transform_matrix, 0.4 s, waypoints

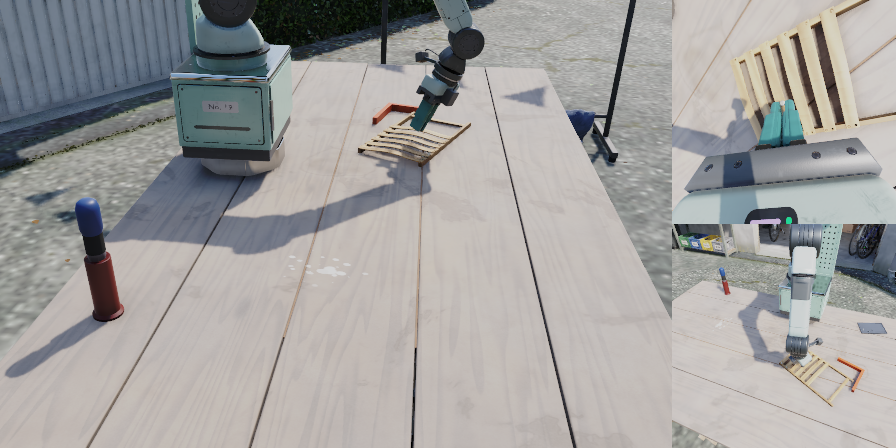R 404 107 65, -42 -1 -91, 50 83 -24, 6. Camera 402 -1425 634, -11 87 -48, 99 13 0
matrix: -0.756 0.504 -0.418 0.404 0.558 0.830 -0.009 0.107 0.342 -0.240 -0.908 0.065; gripper: 0.006

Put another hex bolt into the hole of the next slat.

matrix: -0.789 0.424 -0.446 0.461 0.387 0.905 0.175 0.066 0.478 -0.034 -0.878 0.049; gripper: 0.004
